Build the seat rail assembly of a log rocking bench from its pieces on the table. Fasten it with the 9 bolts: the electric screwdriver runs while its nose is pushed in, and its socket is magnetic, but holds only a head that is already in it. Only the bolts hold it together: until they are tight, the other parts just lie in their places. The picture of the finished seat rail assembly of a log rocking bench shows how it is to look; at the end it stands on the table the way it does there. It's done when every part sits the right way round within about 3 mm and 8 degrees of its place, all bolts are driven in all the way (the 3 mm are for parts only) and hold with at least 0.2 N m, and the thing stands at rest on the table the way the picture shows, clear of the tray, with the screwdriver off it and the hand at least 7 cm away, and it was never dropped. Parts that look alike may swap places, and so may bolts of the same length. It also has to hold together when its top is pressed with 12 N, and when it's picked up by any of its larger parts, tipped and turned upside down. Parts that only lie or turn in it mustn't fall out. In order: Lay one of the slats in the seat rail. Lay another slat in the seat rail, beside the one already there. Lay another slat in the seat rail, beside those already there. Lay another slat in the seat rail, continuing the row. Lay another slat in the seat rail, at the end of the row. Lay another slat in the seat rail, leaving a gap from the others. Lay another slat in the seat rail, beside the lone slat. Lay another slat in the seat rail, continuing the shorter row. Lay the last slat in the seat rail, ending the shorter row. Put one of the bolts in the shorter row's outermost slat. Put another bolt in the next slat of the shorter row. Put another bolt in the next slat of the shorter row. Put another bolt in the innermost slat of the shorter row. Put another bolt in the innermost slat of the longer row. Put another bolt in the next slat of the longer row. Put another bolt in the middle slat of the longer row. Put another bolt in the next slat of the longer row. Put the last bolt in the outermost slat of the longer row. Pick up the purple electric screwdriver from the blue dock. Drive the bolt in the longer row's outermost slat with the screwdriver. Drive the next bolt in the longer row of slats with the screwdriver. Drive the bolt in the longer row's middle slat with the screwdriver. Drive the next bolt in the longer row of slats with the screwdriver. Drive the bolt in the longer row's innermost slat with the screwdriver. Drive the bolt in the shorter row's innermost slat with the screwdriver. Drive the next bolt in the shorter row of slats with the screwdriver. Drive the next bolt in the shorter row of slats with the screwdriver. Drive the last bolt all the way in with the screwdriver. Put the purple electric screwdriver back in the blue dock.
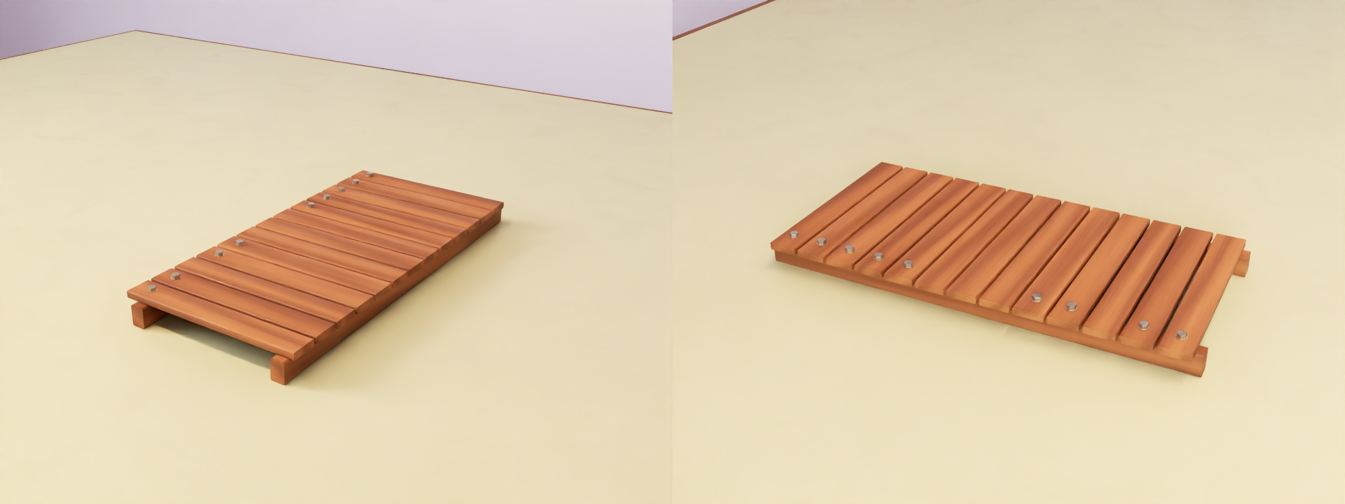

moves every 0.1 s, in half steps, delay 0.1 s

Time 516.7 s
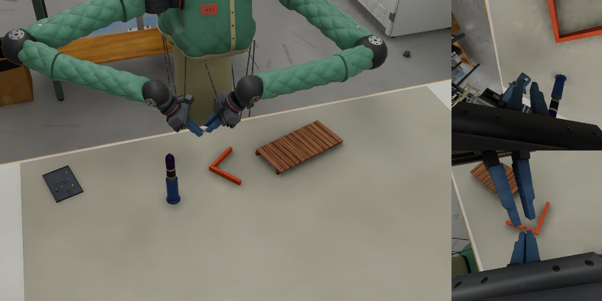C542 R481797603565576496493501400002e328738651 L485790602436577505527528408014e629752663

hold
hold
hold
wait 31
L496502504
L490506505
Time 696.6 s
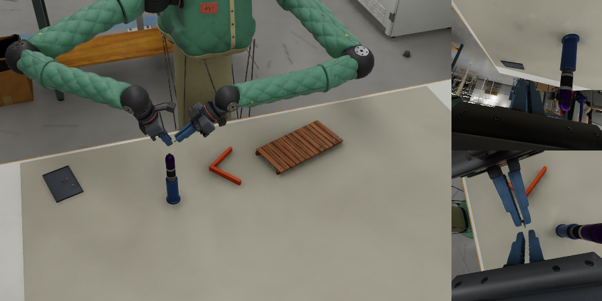C542 R453794589540591512521504402009e328750654 L462792591423560478531504405005e618757657

R438492494520554516500 L602502516541470486500
R433504492520558516500 L612514515545466484500e551468531
R436512492520558516500 L612520512545462484500
R436514492518558516500 L611522513543460483500
R435516494518560516500 L615524515542456482500e542468528
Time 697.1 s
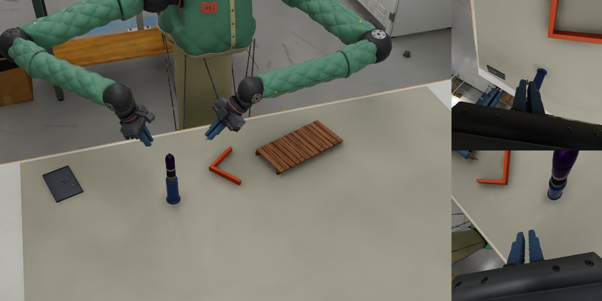C542 R437794587533594510469521407009e321743662 L489794595438576481560531426005e633747665

R435514494516560515500e487498520 L612520515540454480500
R435514494516560515500 L612522515538454480500
R436510495513560515500 L609516512535454480500
R438516496513562515500 L614522513533450479500
R438514494512562514500 L612518512529450478500e525470523
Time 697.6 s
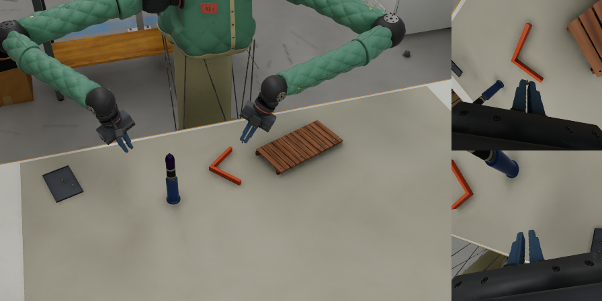C542 R419799585525596508422525443009e316740670 L519800598459590488589536472005e645737674

R438512494512560514500e493494513 L612518512526450478500
R432512494510562515500 L616516513525446477500
R433512495509562514500 L615516515520446475500
R435518494507562512500 L614532516518446475500
R435514491506560514500 L602536511515448475500
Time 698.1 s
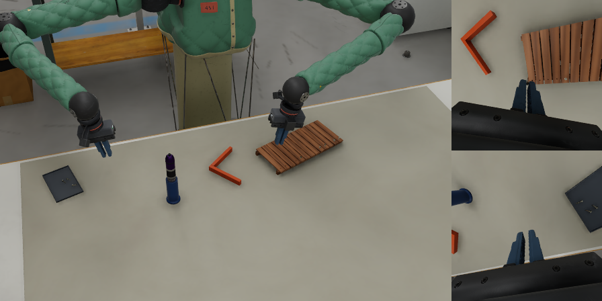C542 R401804583517598505401517499009e312737677 L550806601483598495595518525005e654729683

R436516492505562513500 L578552510512452478500e497502497
R438518494505562513500e496500507 L553560508508462480500
R435522494505564513500 L528556505504478487500
R439522492503564511500 L510540501501492496500
R448536498502562510500 L502526504500498500500
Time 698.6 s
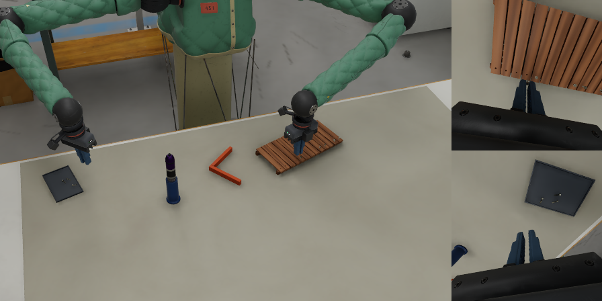C542 R383809580508600503416505555009e309735683 L565820602500600500583500556005e655728685

R453540497499562510500
R466546498498560511500
R477552498499554510500
R491550497499534504500
R500538500499512501500
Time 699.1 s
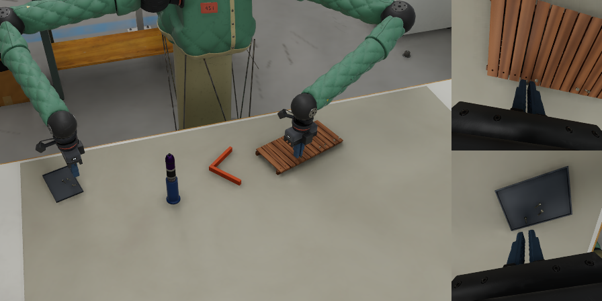C542 R373823578501600500456500590009e309736684 L565823603500600500583500556005e655730685

R503520503499502501500
hold
hold
R501496501500500500500
R501496501
